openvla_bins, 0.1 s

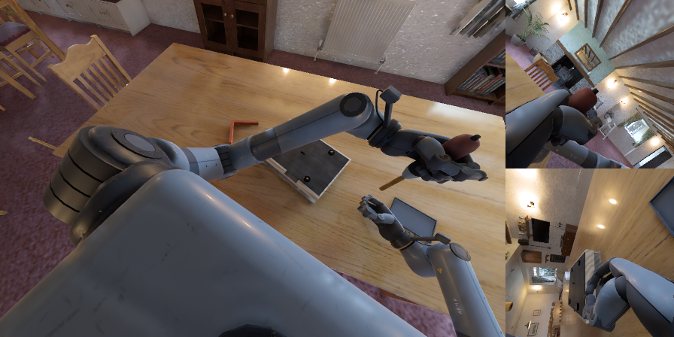R 360 113 569, -88 -47 -1, 25 -50 83, 0, tips 18 38 107, 24 50 109, 6 45 67, -13 41 60. L 350 32 287, 8 87 -49, -100 8 -2, 0, tips 37 -58 105, 24 -37 70, 6 -36 70, -12 -32 64. Base. Head 35 62. Camera 649, 0 -47 -88

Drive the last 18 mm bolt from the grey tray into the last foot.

127 128 128 128 126 130 0 128 128 128 128 128 128 128 128 128 128 128 128 130 128 127 128 128 128 0 128 128 128 128 128 128 128 128 128 128 128 128 128 128 128 128 128
